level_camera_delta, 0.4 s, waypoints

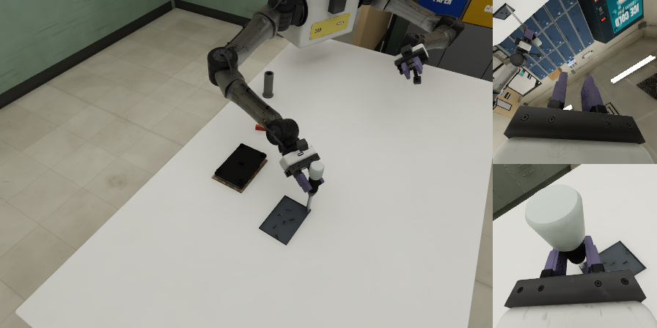R 184 726 577, 46 43 -78, -87 4 -50, 31. L 546 610 963, -28 -3 -96, 72 -66 -20, 27. Base. Camera 865, 0 74 67, 100 0 0

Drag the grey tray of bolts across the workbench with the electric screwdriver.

R614498614502451498469 L500500500 B500500500
